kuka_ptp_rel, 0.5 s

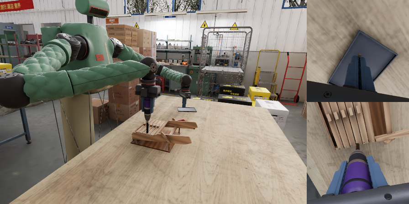R joints 58 63 -61 124 -102 98 -32, 628 -315 957, 0 0 -100, 100 -3 0, 34. L joints 50 55 -64 111 66 -90 90, 687 296 803, 0 0 -100, -63 78 0, 2. Torso joints 685. Camera 947 -1071 1248, -34 89 -29, 93 37 3

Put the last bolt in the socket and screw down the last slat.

R: PTP_REL {A1 -0.42, A2 -0.04, A3 -0.24, A4 -0.14, A5 -0.47, A6 -0.42, A7 -0.11}
R: GRIP(23.8)
L: PTP_REL {A1 0.02, A2 -0.05, A3 -0.01, A4 -0.10, A5 0.02, A6 -0.02, A7 -0.05}
L: GRIP(0.5)
